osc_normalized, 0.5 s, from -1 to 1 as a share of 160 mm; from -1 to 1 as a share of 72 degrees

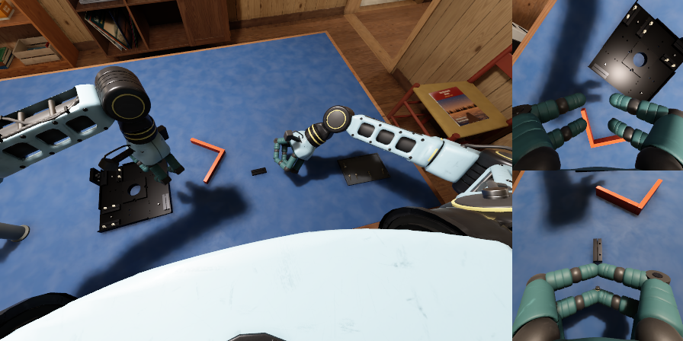R 393 -146 804, -1 68 -74, 100 1 0, 0, tips 19 -6 109, 19 6 109, -19 5 108, -19 -5 108. L 377 174 909, -14 15 -98, 76 65 0, 26, tips 19 21 109, 19 -21 109, -19 -21 109, -19 21 109. Base. Camera 114 -15 1360, 43 -10 -90, -22 -97 0

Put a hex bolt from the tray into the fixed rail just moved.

[0.025, 0.387, 0.012, 0.125, 0.006, 0.002, 1.00, 0.000, 0.000, 0.000, 0.000, 0.000, 0.000, 0.000, 0.000, 0.000, 0.000, 0.000, 0.000, 0.000, 0.000, 0.000, 0.000, 0.000, 0.000, 0.54, 0.000, 0.000, 0.000, 0.000, 0.000, 0.000, 0.000, 0.000, 0.000, 0.000, 0.000, 0.000, 0.000, 0.000, 0.000]
